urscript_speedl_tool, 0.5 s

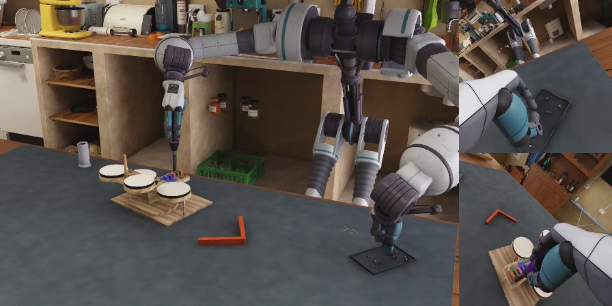R -174 579 1639, -5 100 -3, -10 -3 -99, 24, tips 22 36 153, 33 79 154, 9 82 154. L 415 758 1229, 4 100 3, -3 3 -100, 0, tips 24 -45 133, 27 -72 136, 9 -54 93. Base. Camera 1547, 0 37 93, 100 0 0

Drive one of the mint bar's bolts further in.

speedl(in_tool([0.003, -0.006, 0.000, 0.00, 0.00, 0.00]), a=5) # right
rq_move(236) # right
set_thumb([0.000, 0.000, 0.000]) # right
set_index([0.000, 0.000, 0.000]) # right
set_middle([0.000, 0.000, 0.000]) # right
speedl(in_tool([0.000, 0.000, 0.000, 0.00, 0.00, 0.00]), a=5) # left
rq_move(255) # left
set_thumb([0.000, 0.000, 0.000]) # left
set_index([0.000, 0.000, 0.000]) # left
set_middle([0.000, 0.000, 0.000]) # left
set_base([0.000, 0.000, 0.000])
